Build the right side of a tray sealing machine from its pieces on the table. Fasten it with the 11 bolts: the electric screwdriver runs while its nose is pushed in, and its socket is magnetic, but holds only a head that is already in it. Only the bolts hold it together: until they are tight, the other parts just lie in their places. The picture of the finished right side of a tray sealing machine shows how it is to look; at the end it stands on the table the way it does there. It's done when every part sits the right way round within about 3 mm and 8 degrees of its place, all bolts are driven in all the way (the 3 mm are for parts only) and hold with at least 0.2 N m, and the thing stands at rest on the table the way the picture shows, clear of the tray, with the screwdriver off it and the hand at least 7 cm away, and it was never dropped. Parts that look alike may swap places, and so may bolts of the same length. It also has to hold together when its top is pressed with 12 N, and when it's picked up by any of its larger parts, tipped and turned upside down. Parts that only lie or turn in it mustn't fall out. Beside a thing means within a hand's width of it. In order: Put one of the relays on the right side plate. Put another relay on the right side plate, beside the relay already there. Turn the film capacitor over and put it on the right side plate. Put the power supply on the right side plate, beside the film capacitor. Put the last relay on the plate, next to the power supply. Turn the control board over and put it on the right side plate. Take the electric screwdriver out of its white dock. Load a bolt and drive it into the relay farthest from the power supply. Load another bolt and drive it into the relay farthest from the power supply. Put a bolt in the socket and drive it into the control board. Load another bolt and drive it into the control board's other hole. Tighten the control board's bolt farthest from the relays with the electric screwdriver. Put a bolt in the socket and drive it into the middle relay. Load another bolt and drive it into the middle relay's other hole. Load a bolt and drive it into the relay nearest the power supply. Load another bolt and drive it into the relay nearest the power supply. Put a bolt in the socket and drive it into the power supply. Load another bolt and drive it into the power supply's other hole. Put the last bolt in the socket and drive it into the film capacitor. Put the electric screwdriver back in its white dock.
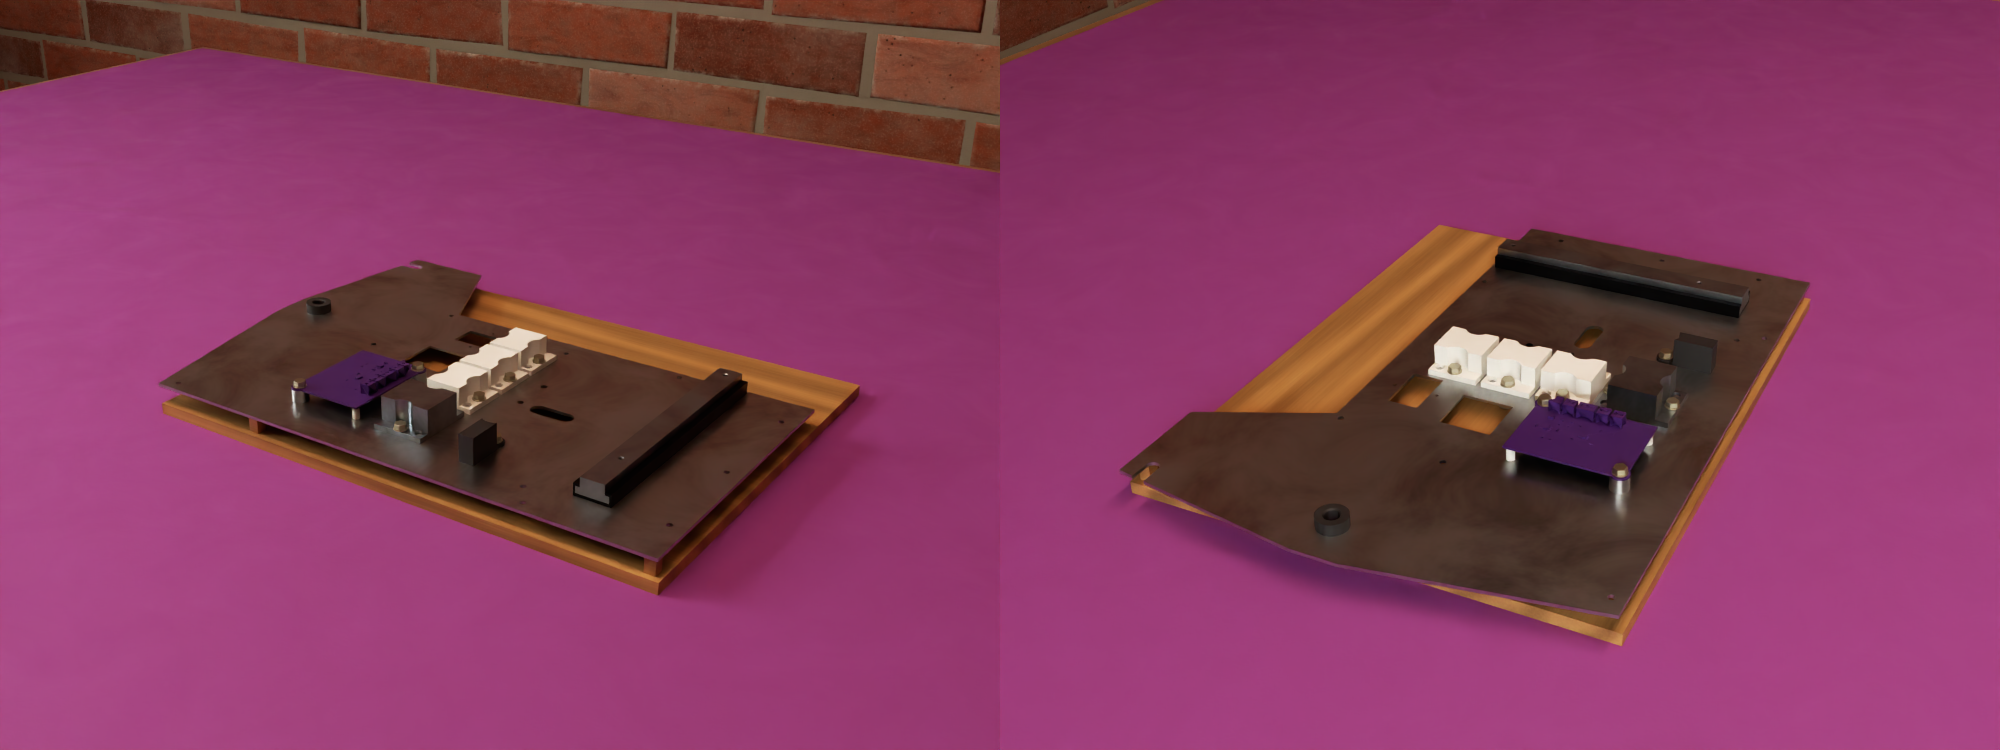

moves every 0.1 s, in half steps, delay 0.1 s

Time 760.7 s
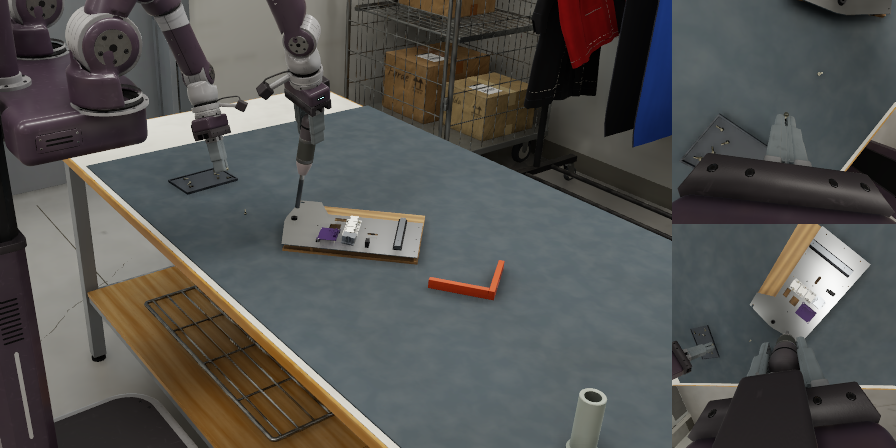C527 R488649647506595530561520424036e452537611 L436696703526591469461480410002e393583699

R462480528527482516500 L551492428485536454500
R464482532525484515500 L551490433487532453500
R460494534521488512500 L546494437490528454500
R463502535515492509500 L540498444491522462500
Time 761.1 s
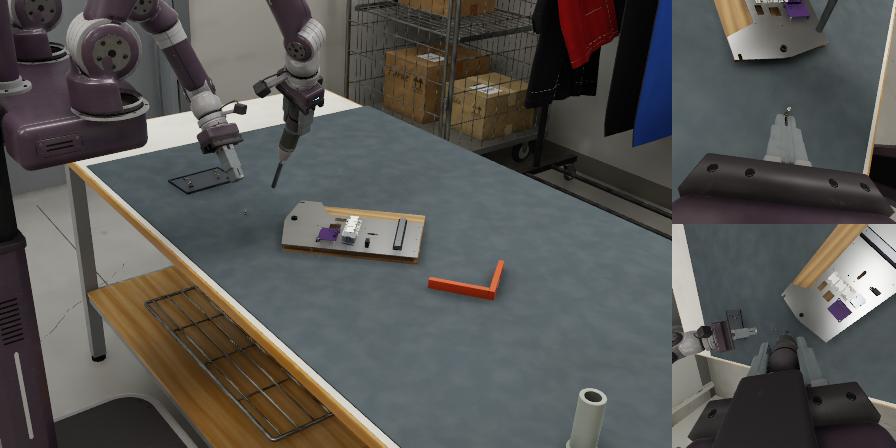C527 R481647654491588547567541437036e452538609 L447695688544576452435490425002e391592693

R467510533 L535506447495514474500e514536487
R473514528503498501500 L527512459498506486500
R481510520 L518512472499502494500
R487502510 L510508484
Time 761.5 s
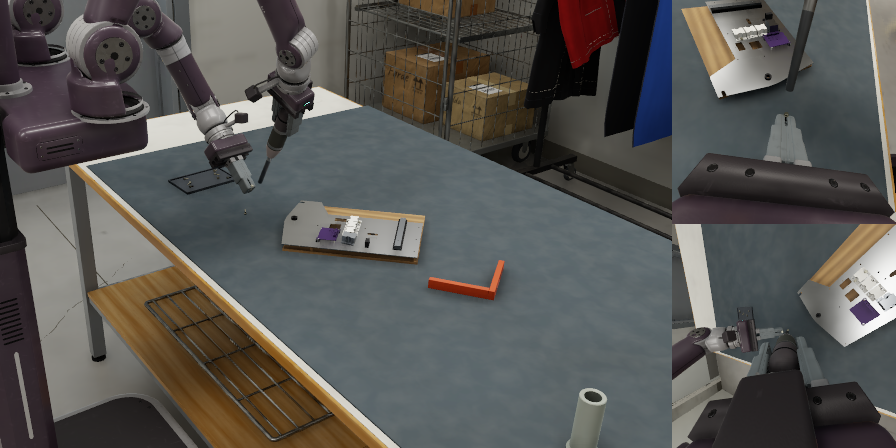C527 R475650661487585551567545441036e451542612 L454697678550567445427499431002e393599690

L501504493499500498500
L499498498
R497498497501500502500
hold
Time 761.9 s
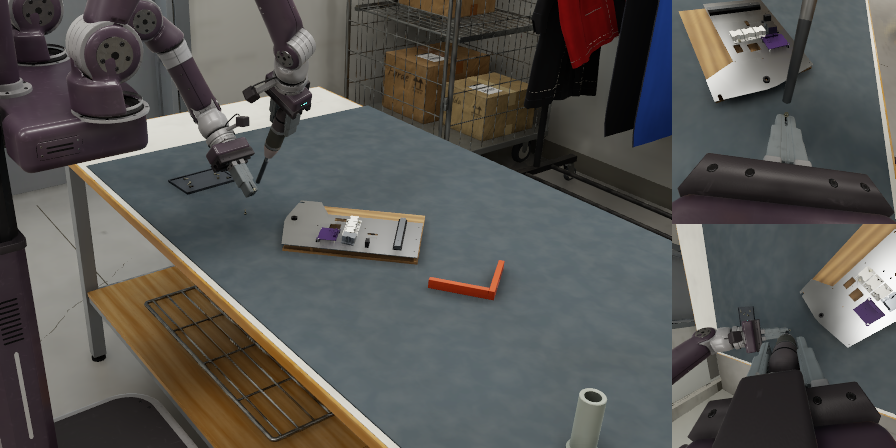C527 R474650662487585551567546442036e451543613 L455697677551566445427499431002e394601689

R499496498
hold
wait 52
R497502497
R495510498
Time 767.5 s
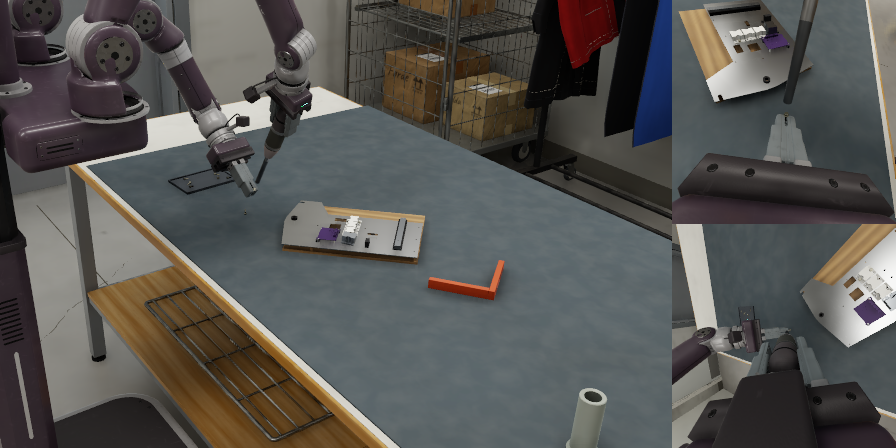C527 R474651662486585551567546442036e451543613 L455697677551566445427499431002e394601689

R493512499
R492510502
R493506503 L497496499
R495502503
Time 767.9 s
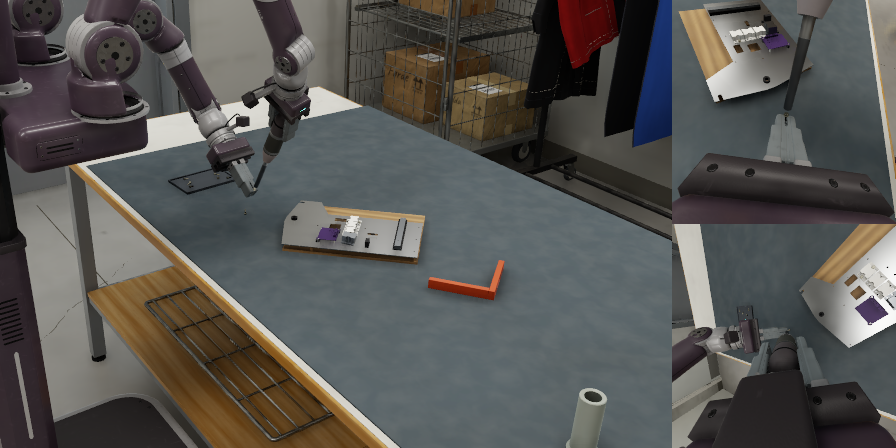C527 R473653662486585551567546442036e451545614 L455697677551566445427499431002e394601689

R496500500
R496500500
R497500499
hold
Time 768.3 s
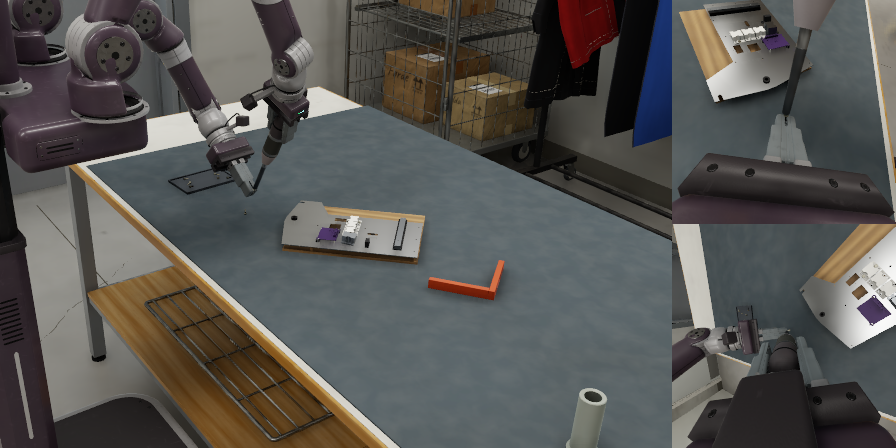C527 R472655663486585551567546441036e451545614 L455697677551566445427499431002e394601689

hold
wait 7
R499494498
R498492496
hold
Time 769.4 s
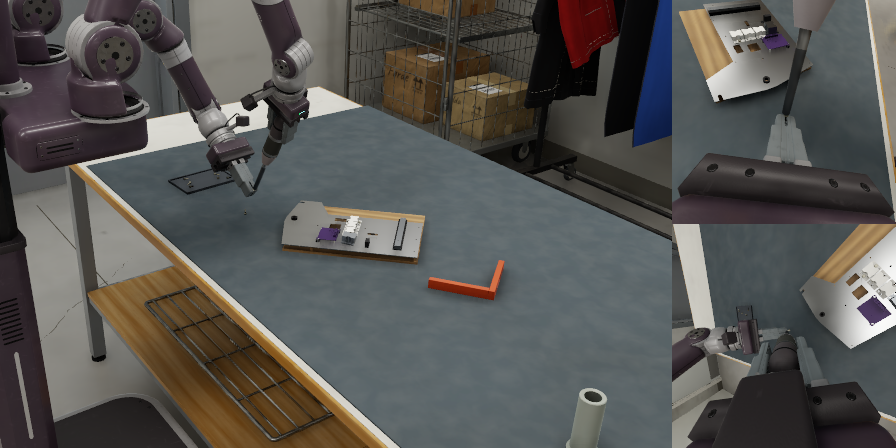C527 R472655663486585551567546442036e451545614 L455697677551566445427499431002e394601689

R496496500
R496500500
R496500500
hold
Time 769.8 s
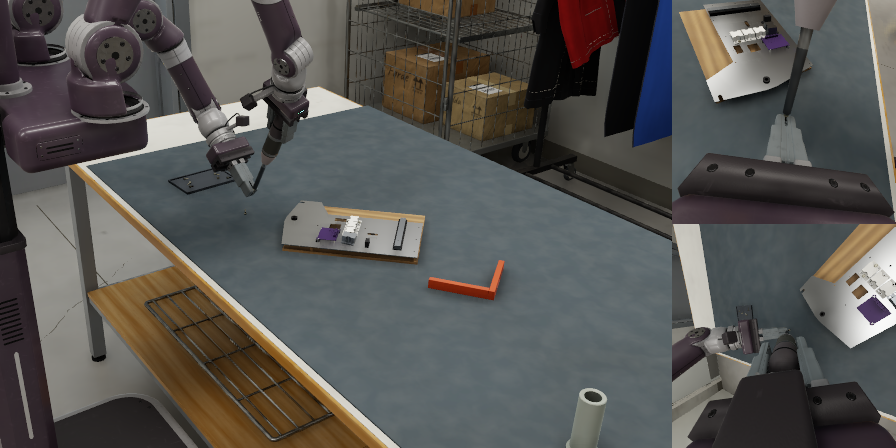C527 R472655663486585551567546441036e451545614 L455697677551566445427499431002e394601689

hold
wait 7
R497498499
R498500501
R496502502
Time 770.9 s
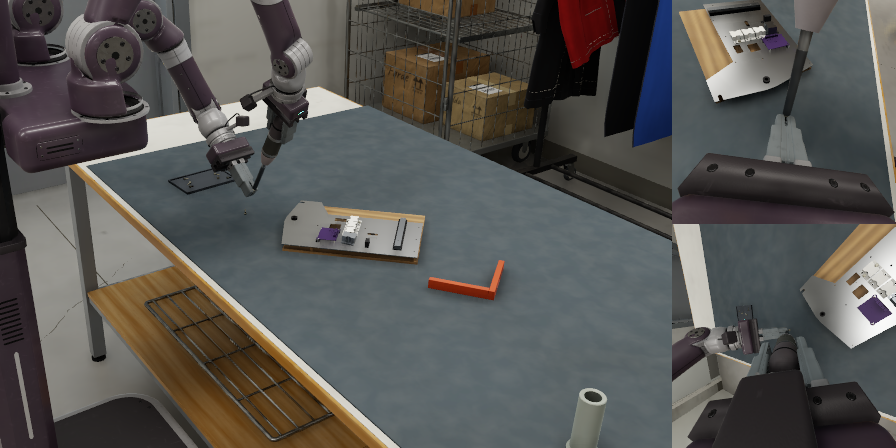C527 R472655663486585551567546442036e451546614 L455697677551566445427499431002e394601689

R495504503
R495504503
R495504503
R495504503
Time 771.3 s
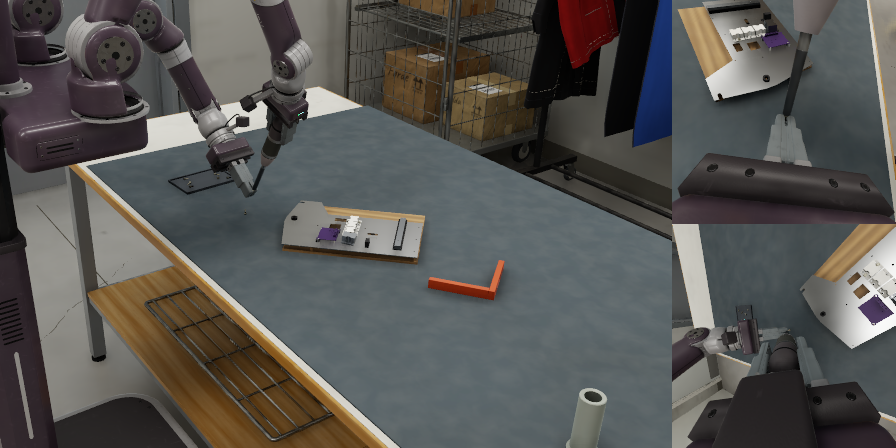C527 R472656663486585551567546442036e451546615 L455698677551567445427499431002e394601689

hold
hold
hold
R497498499
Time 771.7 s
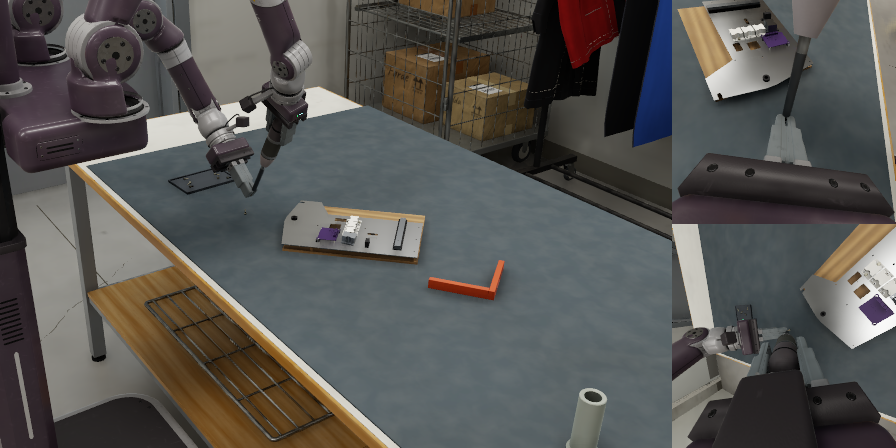C527 R471656663486585551567546442036e451546615 L455698677551567446427499431001e394601689

R499494498
hold
hold
hold
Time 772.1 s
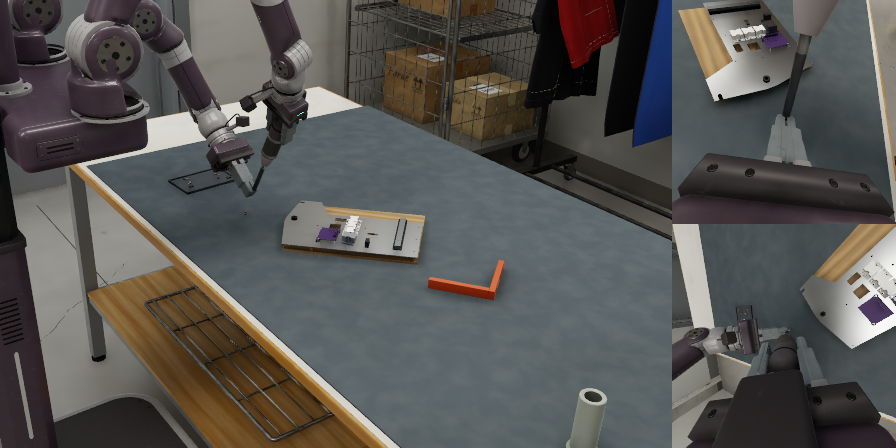C527 R472656663486585551567546442036e451546615 L455697677551567445427499431001e394601689

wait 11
R496500502
R496502502
R496504502
R496504502
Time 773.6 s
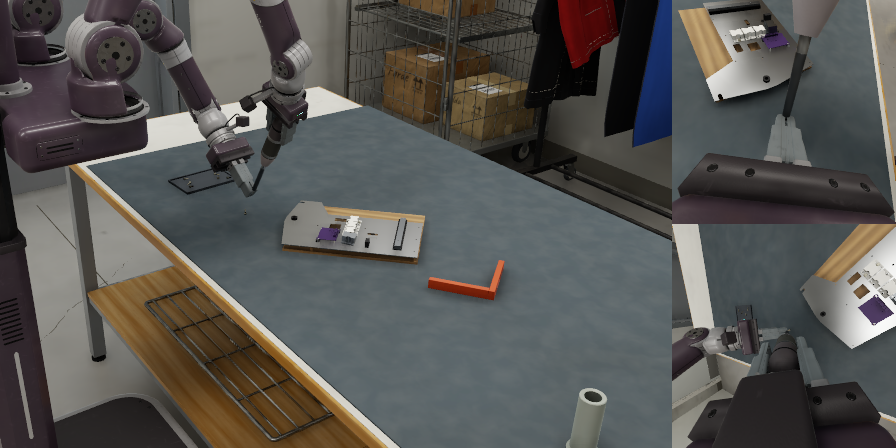C527 R472656663486585551567546442036e451546615 L455698677551567445427499431001e394601689

hold
hold
hold
hold
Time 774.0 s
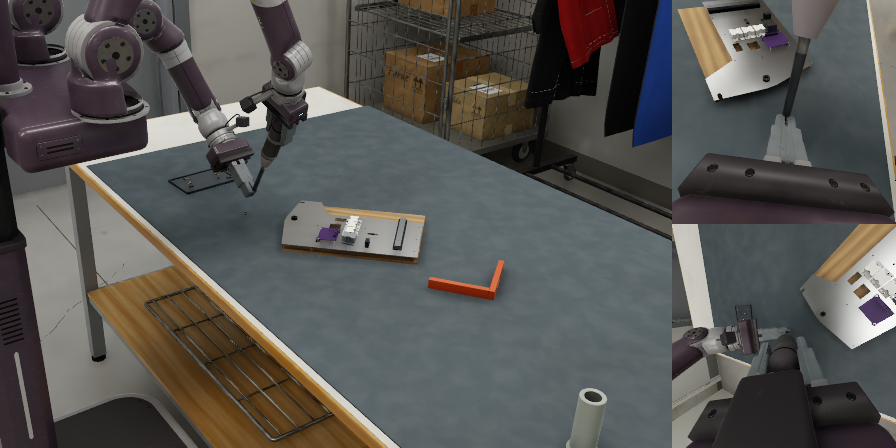C527 R472656663486585551567546442036e451547615 L455698677551567445427499431002e394601689

R497496499
R499492498
hold
hold
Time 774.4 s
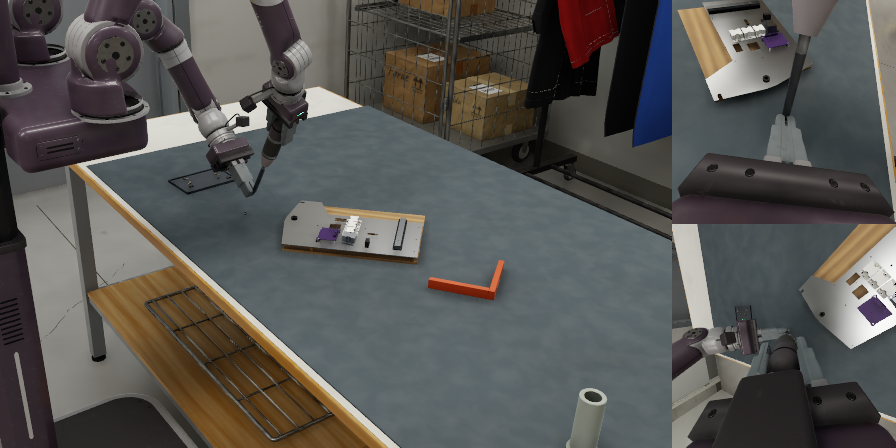C527 R472656663487585551567545441036e451546615 L455697677551567445427499432001e394600689

hold
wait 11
R499492498
R502486495
R506478493
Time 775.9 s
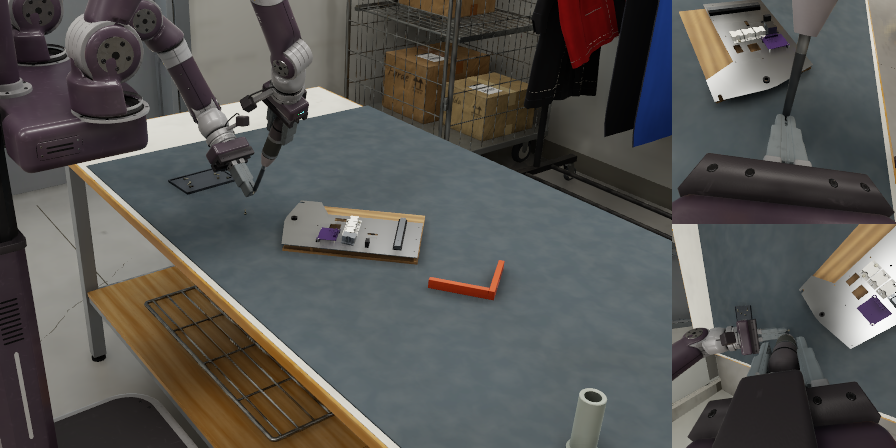C527 R472655663487585551567545441036e451546614 L455697677551566445427499431002e394600689

R509472491 L495502498500500500500
R507478492 L497500497499500498500
R505484496 L499500498
R501490497502500499500
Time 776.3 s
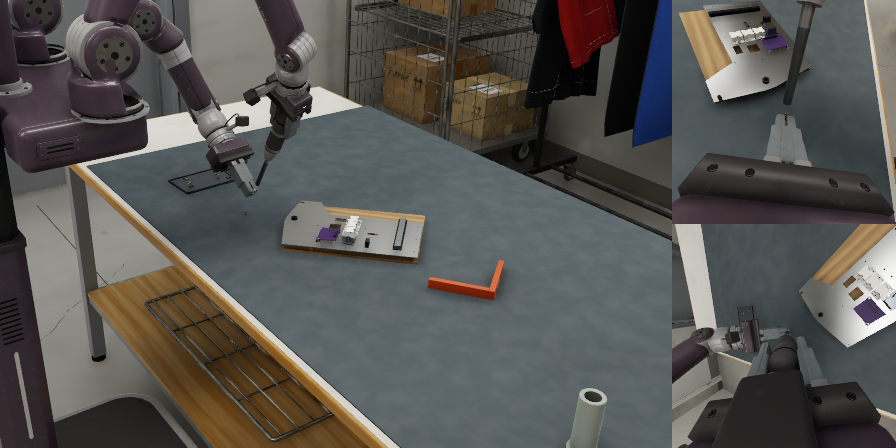C527 R474651661486585551567546441036e451543612 L455697677552565445427499431002e393601689

hold
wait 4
L497498499
hold
hold
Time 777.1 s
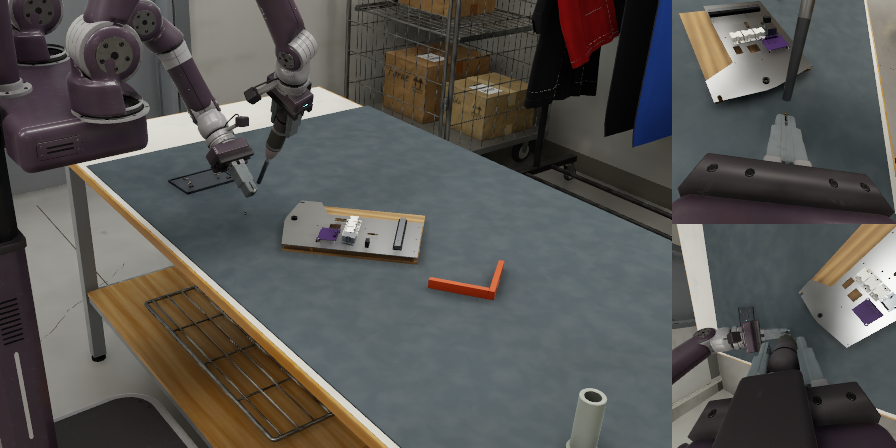C527 R474650661487585552567546442036e451543612 L455697677552565445427500431002e393601689

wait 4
R497500497
R492506497
R488510499
R490510502
R493508503
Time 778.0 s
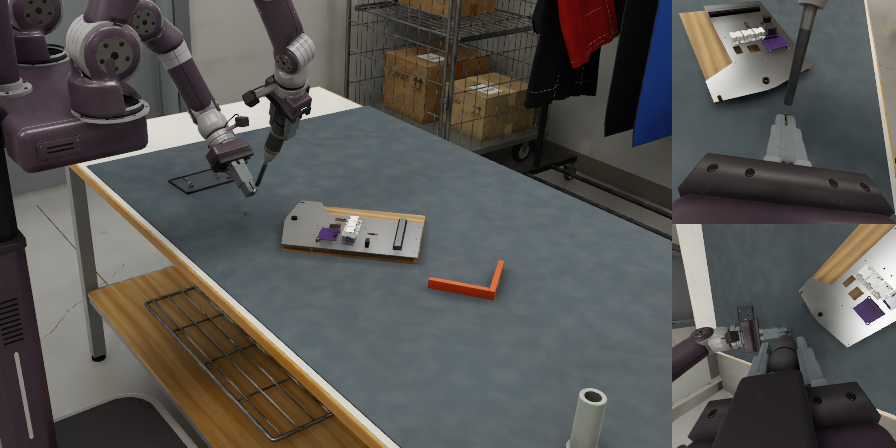C527 R473652661487585552567546442036e451544613 L455697677552565445427500431002e393601689

R495506503 L497496499
R496502500
R496500500
hold
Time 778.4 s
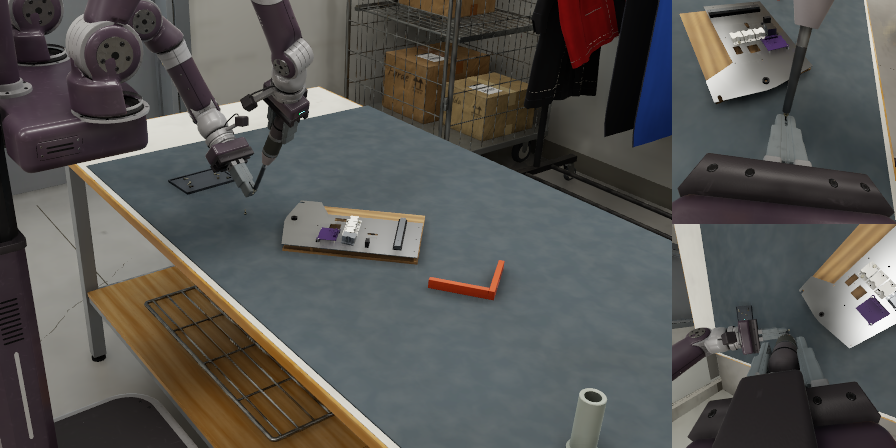C527 R472655662487585552567546442036e451545613 L455697677552565445427500431002e393601689

R497498499
hold
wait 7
R498494496
hold
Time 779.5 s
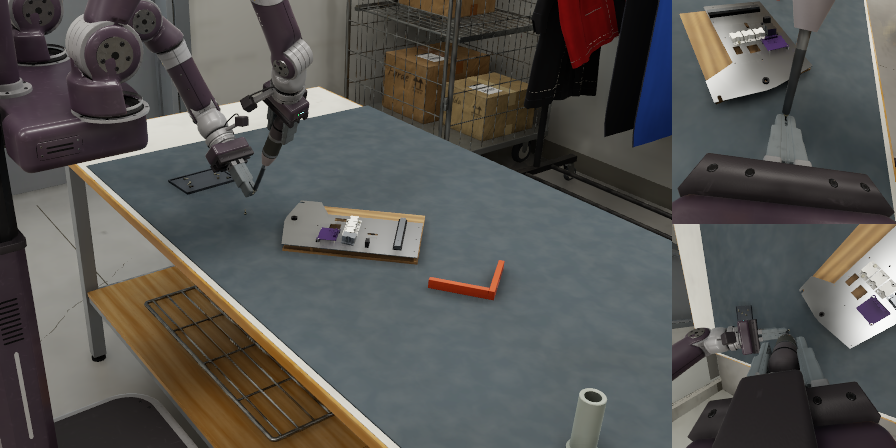C527 R472655662487585552567546442036e451546614 L455697677552565445427500431002e393601689

hold
R497496497
R497498497
R496500500
hold
